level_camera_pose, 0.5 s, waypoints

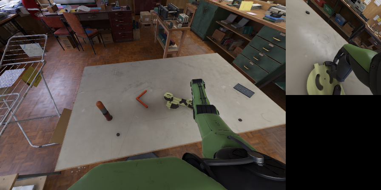R 421 692 374, -4 100 5, 36 6 -93, 3, tips 17 34 106, 18 60 107, 7 45 64, -10 43 57. Base. Head -5 54. Camera 1467, 0 81 59, 100 0 0
R605673343496600505536506407003t500500500i500500500m500500500r500500500 B500500500 E500500

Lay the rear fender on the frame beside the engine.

R605674343501600509537508407000t500504498i501496498
